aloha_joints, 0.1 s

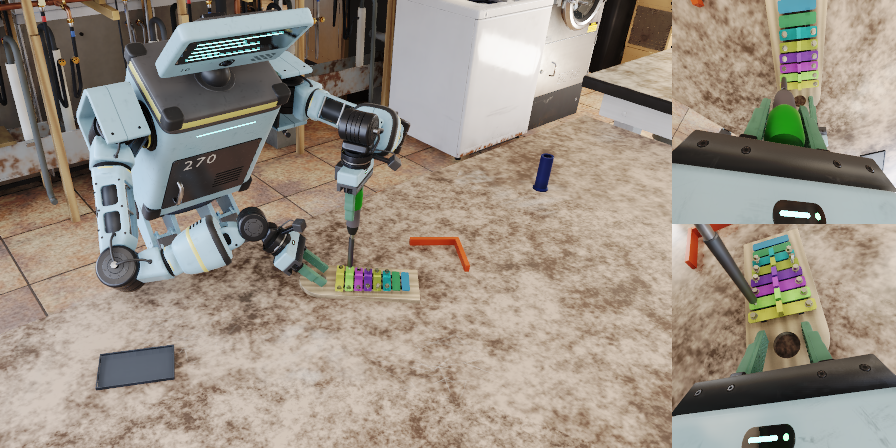R joints 74 22 -60 111 -149 62 23, 528 40 27, 51 58 -63, 76 -66 0, 48. L joints 114 22 -61 89 82 -115 93, 544 116 186, -1 -1 -100, 50 -87 0, 38. Torso joints 329. Base. Camera 1486 -697 915, -66 54 -53, 62 79 3
[1.982, 0.387, -1.067, 1.556, 1.426, -2.010, 1.627, 0.34, 1.293, 0.381, -1.050, 1.940, -2.596, 1.078, 0.393, 0.43, 0.329, 0.000, 0.000, 0.000]

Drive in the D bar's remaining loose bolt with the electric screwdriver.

[1.977, 0.385, -1.062, 1.556, 1.419, -2.013, 1.625, 0.25, 1.290, 0.379, -1.055, 1.932, -2.598, 1.079, 0.392, 0.43, 0.330, 0.000, 0.000, 0.000]
